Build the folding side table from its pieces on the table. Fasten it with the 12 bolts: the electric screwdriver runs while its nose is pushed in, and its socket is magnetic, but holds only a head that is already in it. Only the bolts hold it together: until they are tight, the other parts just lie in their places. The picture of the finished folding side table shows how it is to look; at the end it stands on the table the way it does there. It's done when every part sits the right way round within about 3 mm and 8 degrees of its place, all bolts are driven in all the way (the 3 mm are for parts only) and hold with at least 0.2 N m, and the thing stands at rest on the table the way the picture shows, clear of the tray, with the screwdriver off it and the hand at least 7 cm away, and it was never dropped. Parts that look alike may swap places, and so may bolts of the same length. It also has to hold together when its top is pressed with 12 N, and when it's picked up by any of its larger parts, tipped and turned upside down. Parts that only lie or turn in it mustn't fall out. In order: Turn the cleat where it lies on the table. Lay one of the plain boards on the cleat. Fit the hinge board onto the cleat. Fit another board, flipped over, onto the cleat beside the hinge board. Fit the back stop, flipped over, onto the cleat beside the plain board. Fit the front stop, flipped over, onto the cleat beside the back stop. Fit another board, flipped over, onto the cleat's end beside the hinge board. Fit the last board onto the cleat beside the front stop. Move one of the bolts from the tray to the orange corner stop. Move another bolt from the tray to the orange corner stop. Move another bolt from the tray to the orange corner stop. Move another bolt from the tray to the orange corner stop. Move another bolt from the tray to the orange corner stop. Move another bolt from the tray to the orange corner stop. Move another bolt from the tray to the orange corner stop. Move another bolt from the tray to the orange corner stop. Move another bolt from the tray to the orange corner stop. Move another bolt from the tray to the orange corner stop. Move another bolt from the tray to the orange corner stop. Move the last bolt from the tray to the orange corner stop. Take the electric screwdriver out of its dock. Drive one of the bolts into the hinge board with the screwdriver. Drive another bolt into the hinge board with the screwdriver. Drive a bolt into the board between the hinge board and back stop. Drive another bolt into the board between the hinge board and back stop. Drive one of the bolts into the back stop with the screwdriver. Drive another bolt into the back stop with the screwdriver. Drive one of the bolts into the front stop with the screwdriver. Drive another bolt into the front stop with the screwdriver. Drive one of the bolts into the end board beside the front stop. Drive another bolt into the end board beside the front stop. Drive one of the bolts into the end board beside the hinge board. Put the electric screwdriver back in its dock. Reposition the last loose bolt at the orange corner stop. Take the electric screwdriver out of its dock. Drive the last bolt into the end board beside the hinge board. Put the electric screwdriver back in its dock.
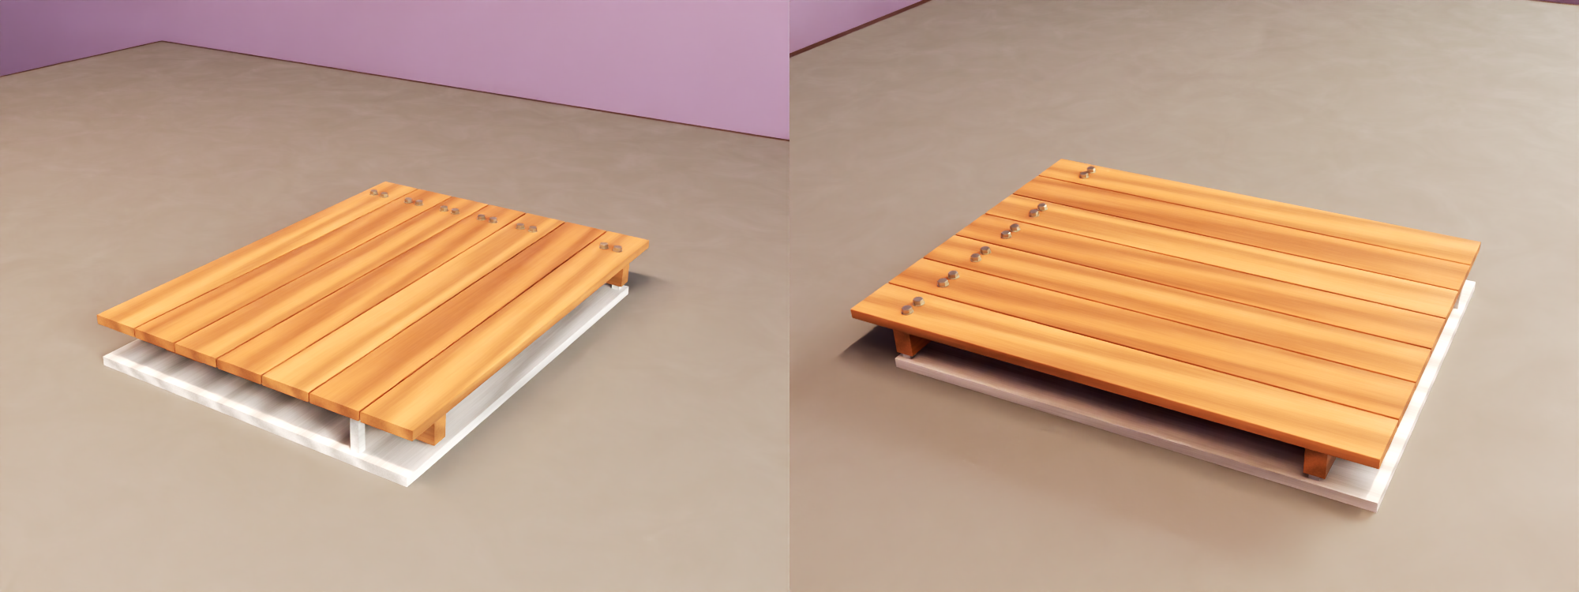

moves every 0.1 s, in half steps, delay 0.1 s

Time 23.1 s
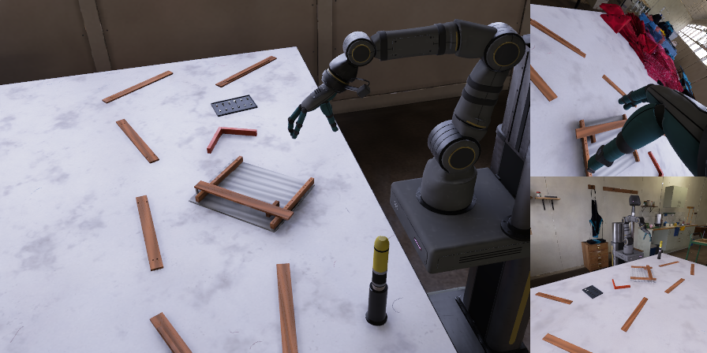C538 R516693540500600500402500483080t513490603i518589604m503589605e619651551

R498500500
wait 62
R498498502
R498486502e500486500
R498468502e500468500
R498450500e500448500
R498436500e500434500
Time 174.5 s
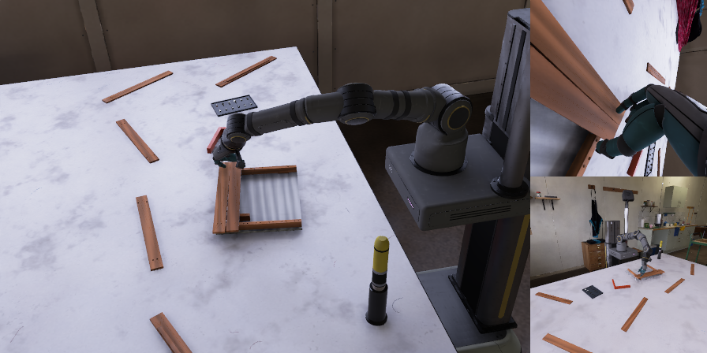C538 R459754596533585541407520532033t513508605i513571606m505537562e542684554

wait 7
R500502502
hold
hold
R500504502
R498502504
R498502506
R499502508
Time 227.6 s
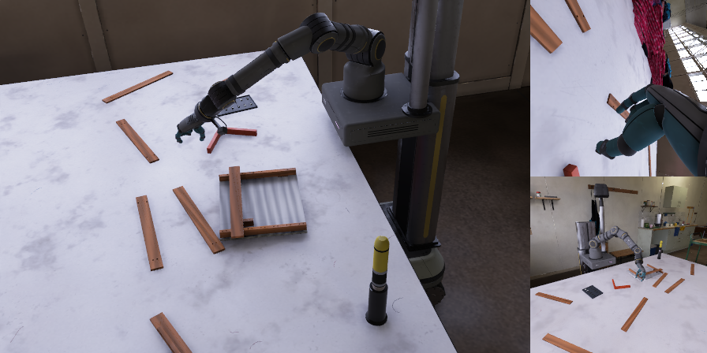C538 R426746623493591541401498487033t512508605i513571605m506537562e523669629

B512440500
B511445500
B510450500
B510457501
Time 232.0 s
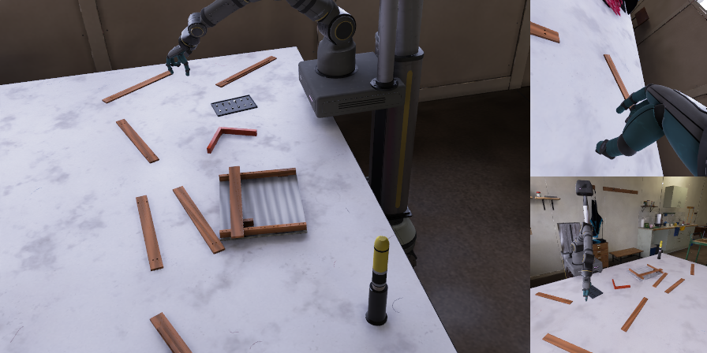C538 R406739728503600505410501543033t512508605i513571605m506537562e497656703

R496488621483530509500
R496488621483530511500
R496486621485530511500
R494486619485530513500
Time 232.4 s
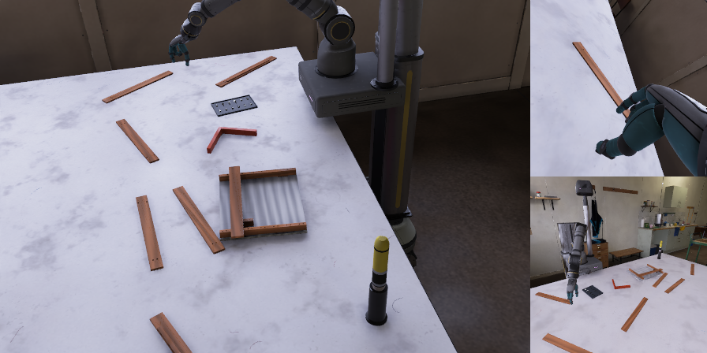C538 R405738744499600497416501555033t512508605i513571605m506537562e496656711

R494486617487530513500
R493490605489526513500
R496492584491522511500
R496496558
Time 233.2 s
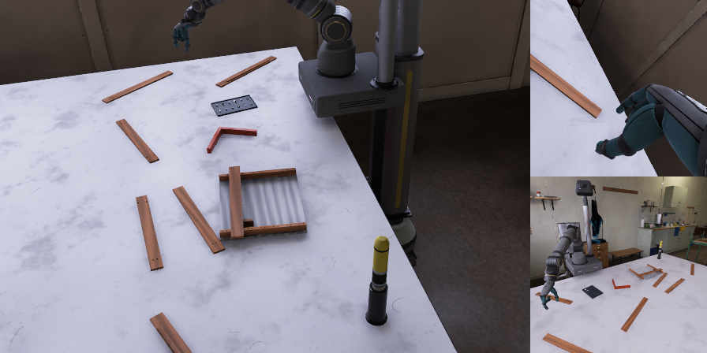C538 R403735769488598487430500572033t512508605i513571605m506537562e494660724

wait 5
Rt500498500i499503501
Rt500493501i499509501
Rt500486500i500514500
Rt501485498i501514498
hold
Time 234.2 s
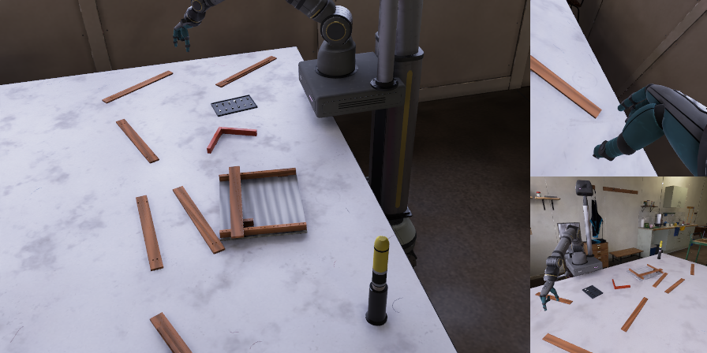C538 R403735769488598488430500572050t512497605i512583606m506537562e494660724

hold
Rt500497499
hold
hold
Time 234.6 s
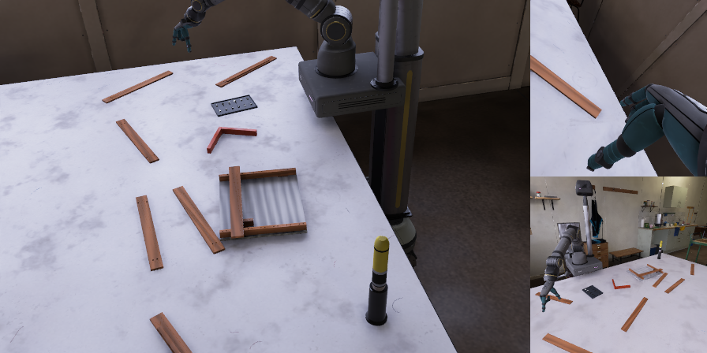C538 R403735769488598488430500572061t513489603i513589604m506537562e494660724

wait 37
B500497500
B500489500
B501481500
B501481500
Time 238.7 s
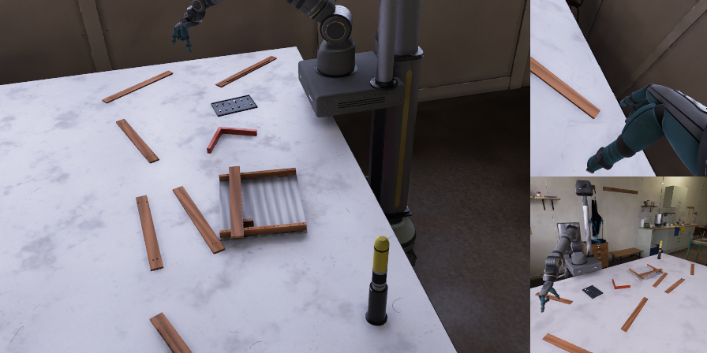C538 R403735771487598488430500572061t513489603i513589604m506537562e493660725

hold
hold
hold
hold
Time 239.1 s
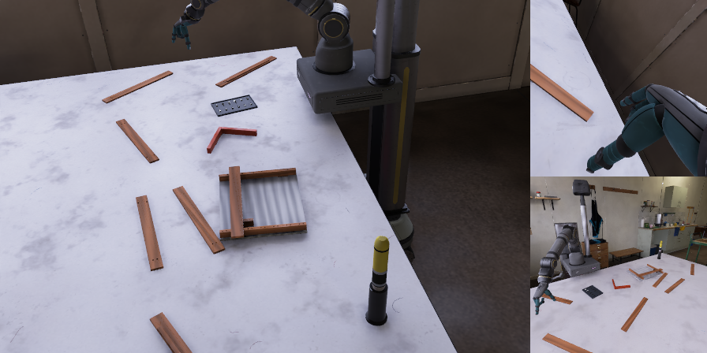C538 R402735775488598488430500572061t513489603i513589604m506537562e492660730

hold
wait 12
R496504502498500502500t500509500i500495501
R486512507496498504500t500513496i500490498
R471528514491496509500t500516489i500488494
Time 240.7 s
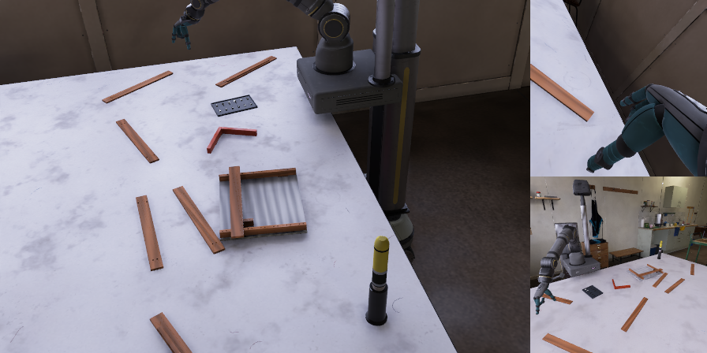C538 R402735775487598488430500572058t513491603i513587604m506537562e492660730

R451548521483494513500t500513488i500488488
R438564528475494522500t500506496i500494496
R430574531472498528500t500503500i500496499m500500499
R436568530472502530500t500504500i500495500m500500497
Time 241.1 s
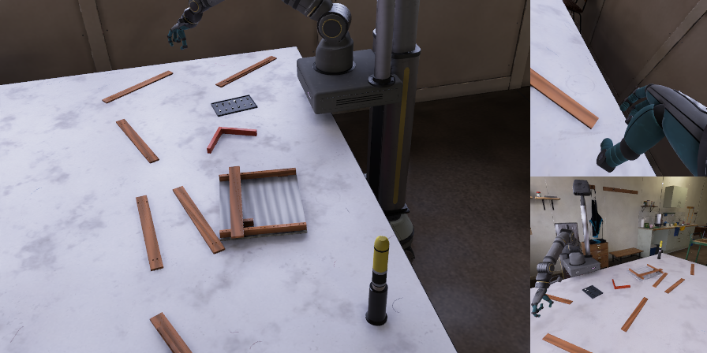C538 R394742777481596478428501570032t513509594i513572597m506537562e489671740

R448554526476506526500i500495498
R465536520483506519500m500500497
R481520511m500500497
Rt500502499i500499499
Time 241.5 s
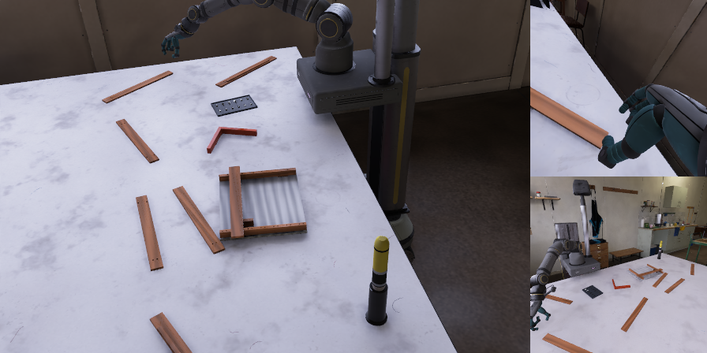C538 R386750780470590468429501571026t513512593i513567595m506537559e487681747

R496502500498500504500m500500497
hold
Rt499496498i500503497m500500505
Rm500500505
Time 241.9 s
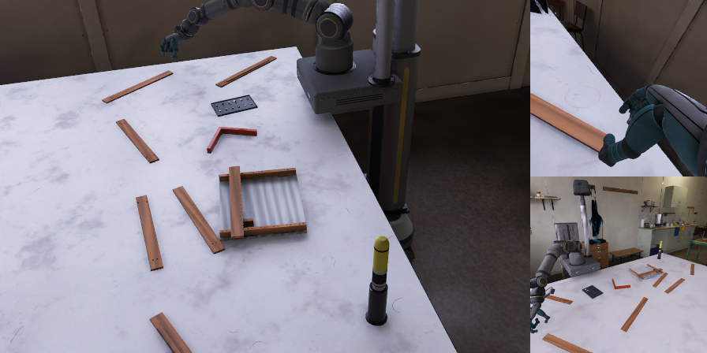C538 R385751781467588467430500571024t513514592i513566595m506537555e487683748

Rm500500505
Rm500500503
hold
hold
hold
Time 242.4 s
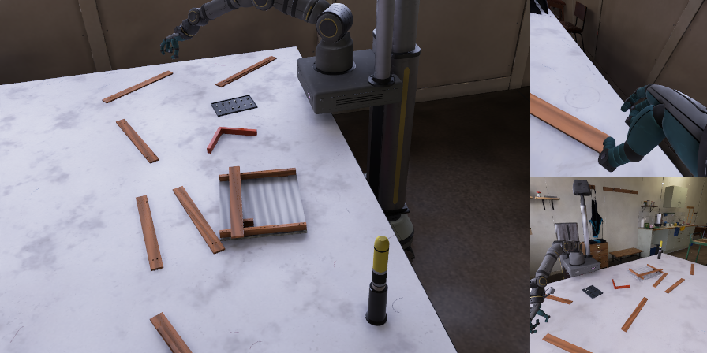C538 R385751781467588467430500571030t513510591i513569592m506536562e487683748

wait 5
R500500500
R498508496
R493520492
R489540487
R483556483
R483568481
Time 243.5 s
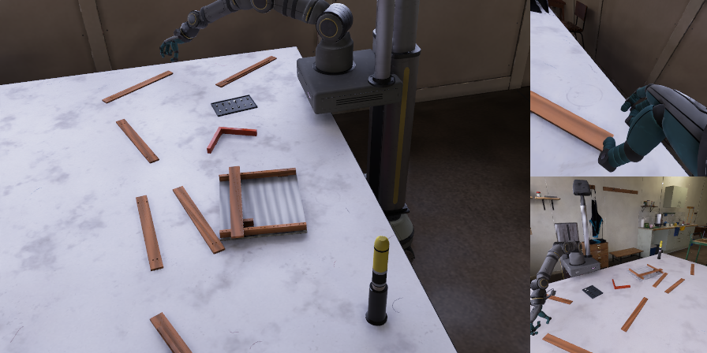C538 R384755780467588467430500571030t513510591i513569592m506536562e486685748

R483570479
R487562485
R493548490500502500500
R496532494
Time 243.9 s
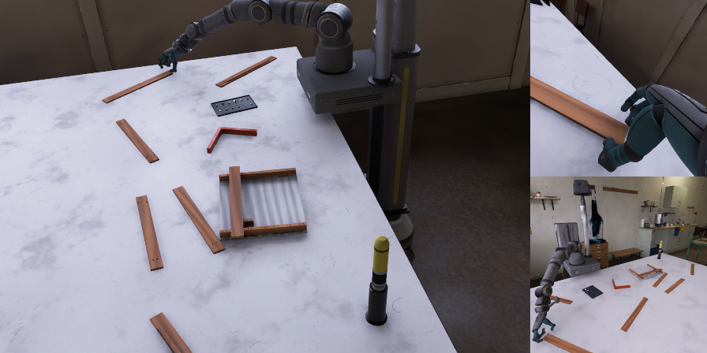C538 R382765777467588467430500571030t513510591i513569592m506536562e484695747

R500520496
hold
R500504500
hold
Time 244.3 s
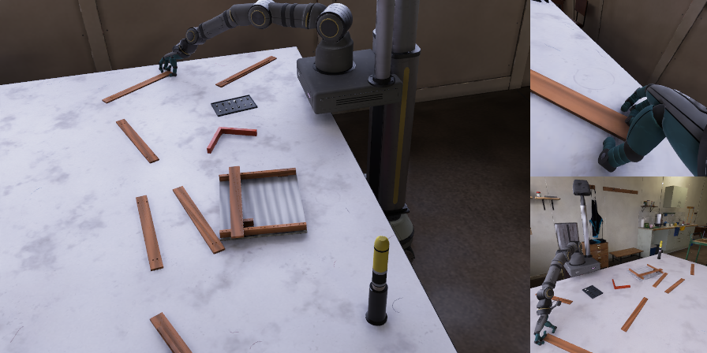C538 R381768777467588467430500572030t513510591i513569592m506536562e484699746

hold
hold
hold
R500502500i499500499
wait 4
R500502500i500500501
Rt500501500i500499501
Rt501507500i501494501
Rt501512500i501488500
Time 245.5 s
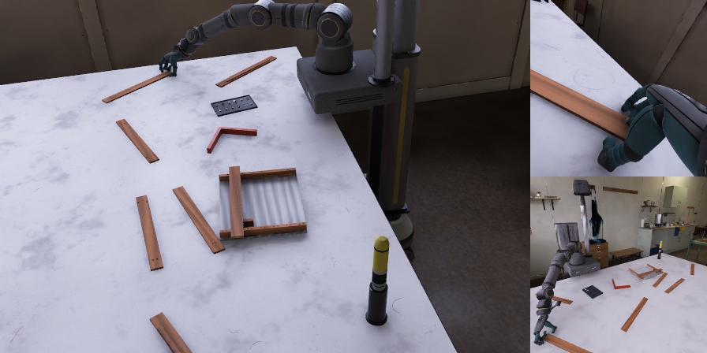C538 R381768777467588467430500572027t513512591i513567592m506536562e484699746

Rt501512500i501488500
Ri501490500
Rt500499500i501498499
Rt499501498i501494497m500500498
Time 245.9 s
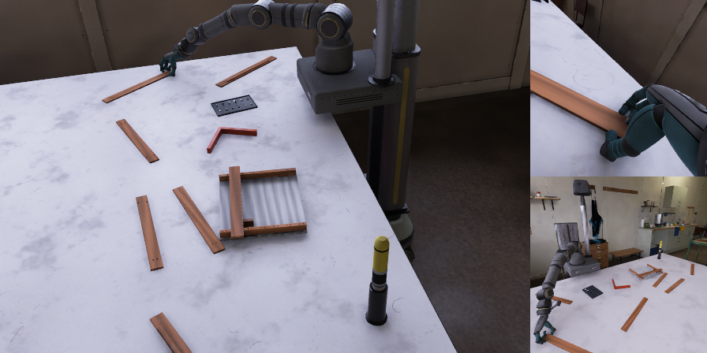C538 R381768777467588467430500572016t514519592i514559592m506536562e484699746

Rt500506497i502490495m500500497
Rt500507497
Rt501511496i502487495m500500497
hold
Rm500500497
hold
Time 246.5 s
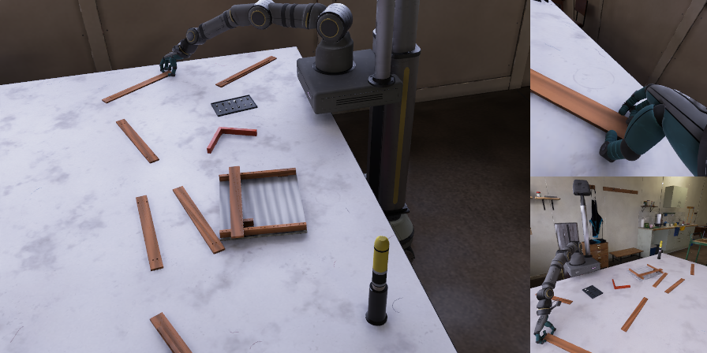C538 R381768777467588467430501572016t514518591i514558591m506537558e484699746

Ri502487495m500500497
hold
Rm500500498
Rm500501498
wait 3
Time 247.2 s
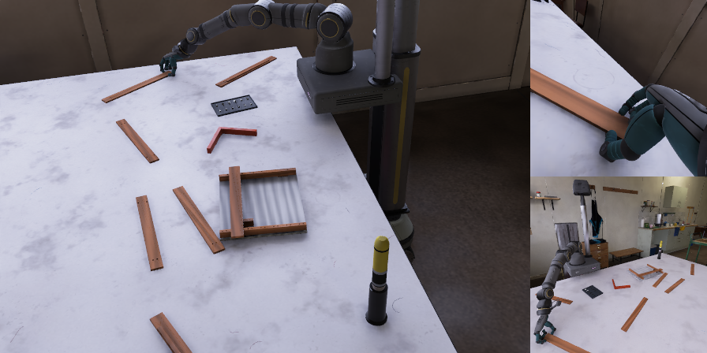C538 R381768777467588467430500572017t514518591i514558591m506538553e484699746

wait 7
R502500500
R506500502
R517500507t500511496
R531498512
R549498519
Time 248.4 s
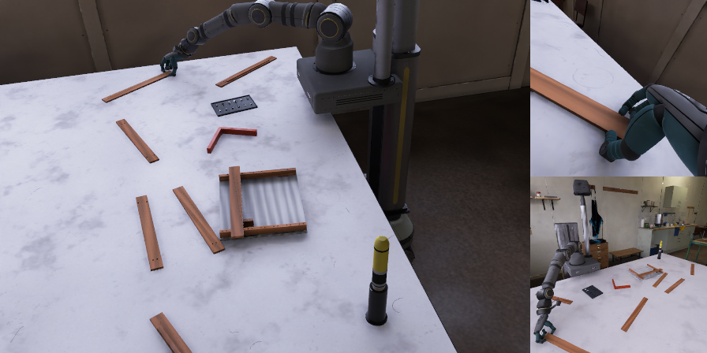C538 R383768778467588467430500572017t514518591i514558591m506538553e484696747

R564496526
R574498527
R578498529
R580498527
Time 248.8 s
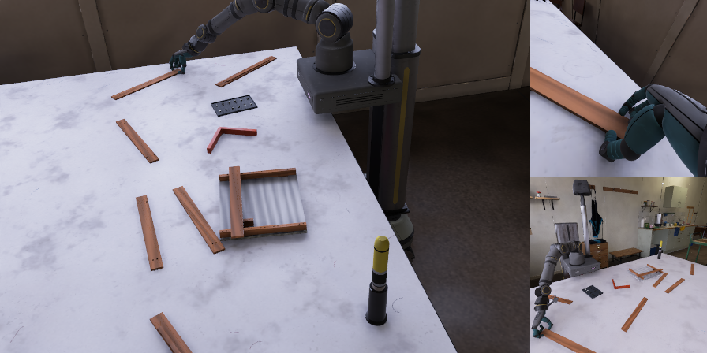C538 R394768782466588467431500572017t515518591i514558592m506538553e490686755

R580500527
R580498525
R580498527
R582500528
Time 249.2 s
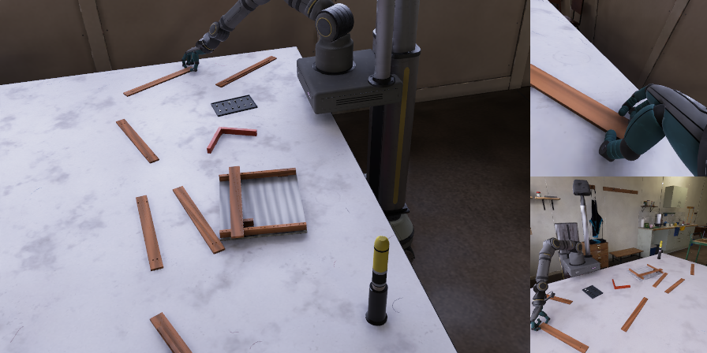C538 R404768785466588467431500572017t515518591i514558592m506538553e497680762

R580500531
R580500533
R580500531
R574502529
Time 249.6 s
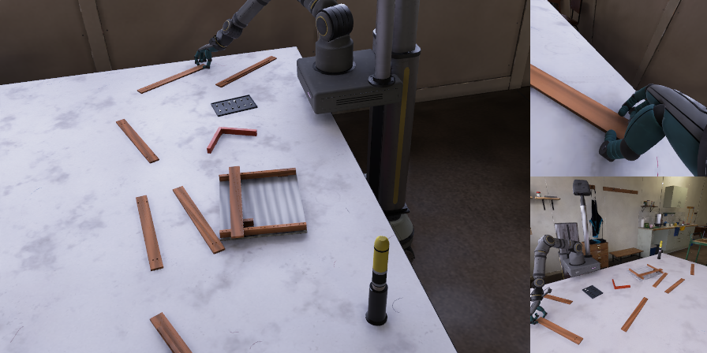C538 R418768790466588467430500572016t515518591i514558592m506538553e511676771

R564502526
R548504521
R531504514
R519504509
